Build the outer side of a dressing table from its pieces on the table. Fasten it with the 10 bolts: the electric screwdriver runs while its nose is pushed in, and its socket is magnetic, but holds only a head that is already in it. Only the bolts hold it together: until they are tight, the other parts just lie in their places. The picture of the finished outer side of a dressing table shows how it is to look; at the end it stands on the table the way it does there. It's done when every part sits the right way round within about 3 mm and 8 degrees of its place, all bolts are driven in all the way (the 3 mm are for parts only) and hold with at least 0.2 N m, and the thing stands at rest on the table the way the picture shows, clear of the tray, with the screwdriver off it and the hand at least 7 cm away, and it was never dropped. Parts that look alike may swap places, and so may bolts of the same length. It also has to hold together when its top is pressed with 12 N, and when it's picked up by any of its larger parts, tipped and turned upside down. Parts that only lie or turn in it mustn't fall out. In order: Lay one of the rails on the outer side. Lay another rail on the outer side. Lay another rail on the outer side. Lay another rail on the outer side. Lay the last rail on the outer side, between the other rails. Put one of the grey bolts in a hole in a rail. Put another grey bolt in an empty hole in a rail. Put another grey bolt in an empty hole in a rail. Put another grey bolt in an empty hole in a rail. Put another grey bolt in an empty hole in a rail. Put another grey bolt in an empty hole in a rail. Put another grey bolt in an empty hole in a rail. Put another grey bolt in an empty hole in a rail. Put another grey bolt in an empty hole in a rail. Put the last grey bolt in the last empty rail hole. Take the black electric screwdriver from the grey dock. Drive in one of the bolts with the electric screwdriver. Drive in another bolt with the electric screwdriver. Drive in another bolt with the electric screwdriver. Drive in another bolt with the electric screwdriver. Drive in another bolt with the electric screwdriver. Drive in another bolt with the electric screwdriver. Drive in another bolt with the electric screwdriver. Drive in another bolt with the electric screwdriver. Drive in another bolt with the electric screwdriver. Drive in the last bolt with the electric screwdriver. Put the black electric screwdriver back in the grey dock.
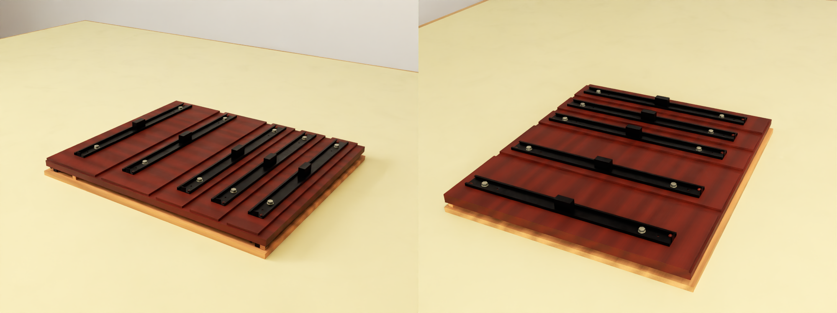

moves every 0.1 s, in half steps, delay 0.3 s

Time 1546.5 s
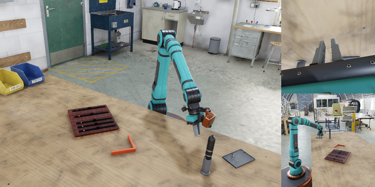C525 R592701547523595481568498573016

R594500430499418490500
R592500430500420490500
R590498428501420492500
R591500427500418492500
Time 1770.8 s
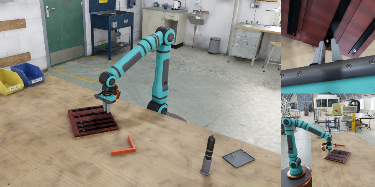C525 R456709617497600503416496553016

R574464472500456500500
R599478461500444500500
R607490454500438500500
R609498454500436500500
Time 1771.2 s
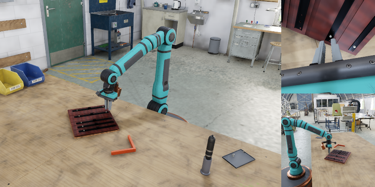C525 R460703616497600503411496546016

R609502452500434500500
R612500453500434500500
R615498452500434498500
R613498453500434498500
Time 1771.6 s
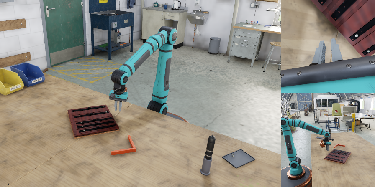C525 R477702608496600502401495512016

R610496455500434498500
R611496455500434498500
R612496455501434498500
R611498453501434498500
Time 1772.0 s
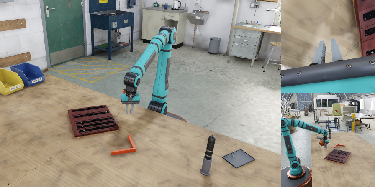C525 R493702601495600501403496478016

R608500451501436498500
R608500451501436498500
R608500450501436498500
R608500453500434497500
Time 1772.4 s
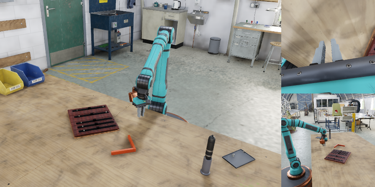C525 R514701592496600500421497439016

R607500455500434497500
R606496454501434497500
R605494451500434500500
R607494450500434500500
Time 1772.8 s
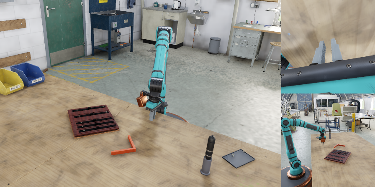C525 R531702584496600500449498414016

R609494451502436499500
R609496454502436498500
R606498456502436498500
R606500453500434498500
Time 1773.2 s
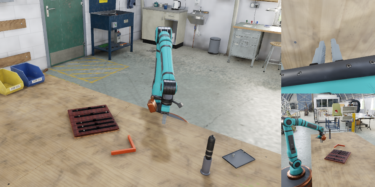C525 R549701576496600499486499401016

R605502451500434498500
R607502453500434498500
R607500456502436499500
R607498459503436499500
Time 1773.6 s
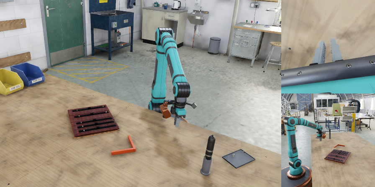C525 R564701569497600500519500402016

R608498457500436500500
R609500456500434500500
R610500454500434500500
R609500452501434499500
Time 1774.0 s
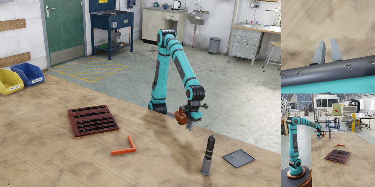C525 R585701560498600500558502418016

R609500449502436499500
R608500449502436499500
R609500449502436499500
R609500449500434500500
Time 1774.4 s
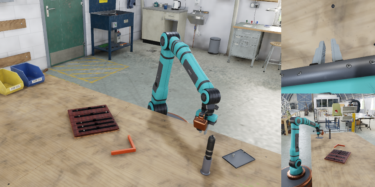C525 R603702552498600500584502446016

R609500448500434500500
R609500450500434500500
R608500450502436500500
R607500453502436500500
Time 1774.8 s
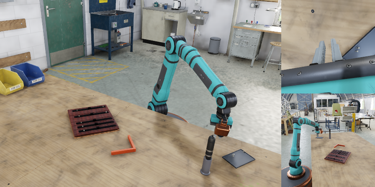C525 R621702543497600501598503482016

R603502454500438500500
R595510461500440500500
R583518466500448500500
R559526478500464500500
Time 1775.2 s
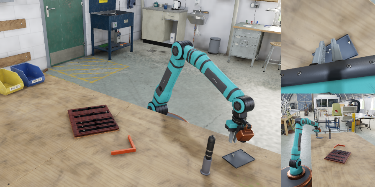C525 R640702534497600501598503520016

R533530491501480498500
R513526500
R503518504
R500510504498500499500
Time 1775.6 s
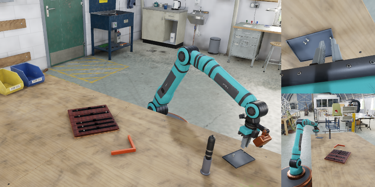C525 R653706528496600501588503547016

R500506504
hold
hold
hold
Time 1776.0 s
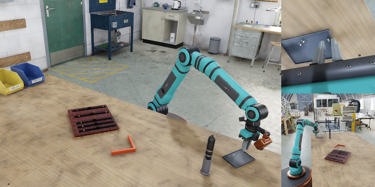C525 R654709528497600501587502549016

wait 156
R499500502500500500503
R499508502503498499500
R500516500504498497497
R500518500
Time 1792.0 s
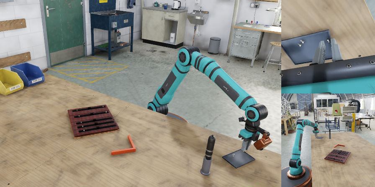C525 R654710529497600501587502549017

R501516503
hold
R501502503
hold
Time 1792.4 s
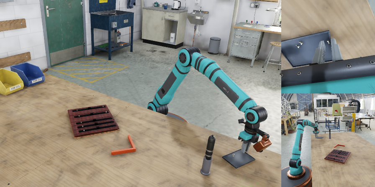C525 R654713528498600502587500550016

R502498501500500500497
hold
hold
R499498502500500500497
hold
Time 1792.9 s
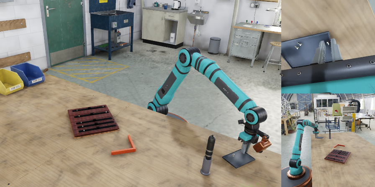C525 R654714528498600502587500550015

R499498502500500500497
hold
R499502502500500500497
hold
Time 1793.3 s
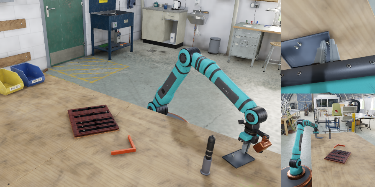C525 R654713528498600502587500550005

hold
R499498502
hold
hold
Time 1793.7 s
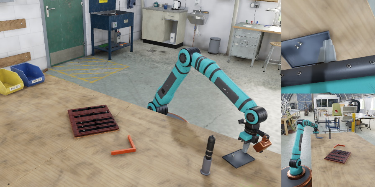C525 R654713528498600503587500550000

hold
hold
hold
hold
